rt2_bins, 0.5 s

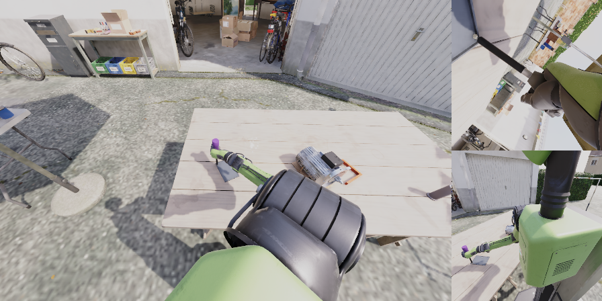R 543 -469 132, 74 -66 -11, 64 75 -15, 0, tips 22 60 120, 15 63 125, 6 39 72, -9 34 64. Base. Head -48 50. Camera 102 -58 792, 43 -48 -77, -74 -67 0

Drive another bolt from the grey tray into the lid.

0 129 114 128 127 127 125 255 128 128 128 128 128 128 128 128 128 128 128 128 128 128 128 128 128
